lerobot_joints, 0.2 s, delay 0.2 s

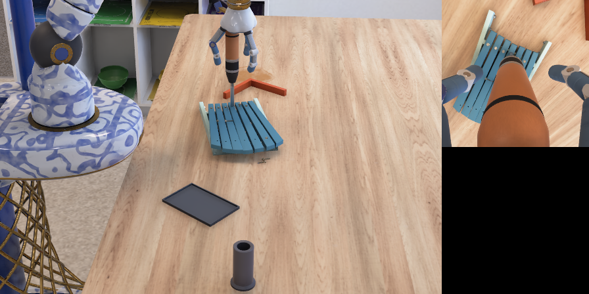R joints -28 32 14 96 -5 49 34, 438 323 179, 0 8 -100, 99 16 1, 90, tips 0 -53 147, 46 27 147, -46 27 147. Torso joints 529. Base. Camera 531 -1468 903, -7 87 -48, 100 8 0
{"j1.pos": -28.3, "j2.pos": 31.8, "j3.pos": 13.9, "j4.pos": 96.5, "j5.pos": -4.8, "j6.pos": 49.5, "j7.pos": 34.0, "grip.pos": 64, "thumb_x.pos": 0.0, "thumb_y.pos": -52.6, "thumb_z.pos": 146.9, "index_x.pos": 46.2, "index_y.pos": 26.9, "index_z.pos": 146.7, "middle_x.pos": -46.1, "middle_y.pos": 26.8, "middle_z.pos": 146.7, "t1.pos": 529.3, "forward.pos": 0.0, "left.pos": 0.0, "turn_left.pos": 0.0}

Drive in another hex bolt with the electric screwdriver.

{"j1.pos": -28.3, "j2.pos": 31.9, "j3.pos": 13.9, "j4.pos": 96.4, "j5.pos": -4.8, "j6.pos": 49.5, "j7.pos": 34.0, "grip.pos": 51, "thumb_x.pos": 0.0, "thumb_y.pos": -43.5, "thumb_z.pos": 146.3, "index_x.pos": 34.1, "index_y.pos": 20.0, "index_z.pos": 145.7, "middle_x.pos": -34.0, "middle_y.pos": 20.0, "middle_z.pos": 145.7, "t1.pos": 529.3, "forward.pos": 0.0, "left.pos": 0.0, "turn_left.pos": 0.0}
